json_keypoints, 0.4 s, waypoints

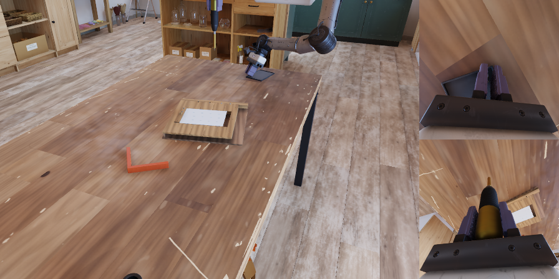R 426 -241 380, -1 1 -100, 17 99 0, 36. L 240 -107 27, 37 -34 -86, -69 -73 0, 10. Base. Camera 1948 346 650, -80 -32 -51, -37 93 0
{"right": {"points": [426.5, -241.5, 500.4, 421.0, -268.3, 380.3, 430.4, -213.5, 380.5]}, "left": {"points": [195.5, -66.0, 130.9, 229.4, -118.1, 27.2, 249.7, -96.6, 27.2]}, "base": [0.0, 0.0, 0.000]}

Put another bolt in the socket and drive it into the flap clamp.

{"right": {"points": [426.9, -241.6, 501.7, 424.3, -250.9, 381.7, 427.8, -230.9, 381.7]}, "left": {"points": [196.1, -66.2, 131.4, 230.7, -117.1, 27.5, 248.9, -97.8, 27.5]}, "base": [0.5, 0.0, 0.000]}
